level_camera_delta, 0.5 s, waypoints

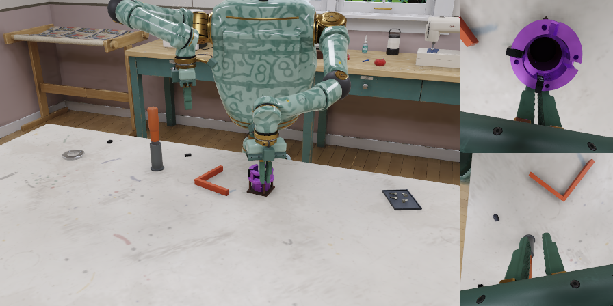R -140 464 1455, 1 100 -1, 16 -1 -99, 18. L 95 642 1276, -1 100 0, 99 1 16, 6. Base. Camera 705, -1 40 92, 100 1 0

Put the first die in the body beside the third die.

R500500500500500500500 L500501500500500501512 B500500500
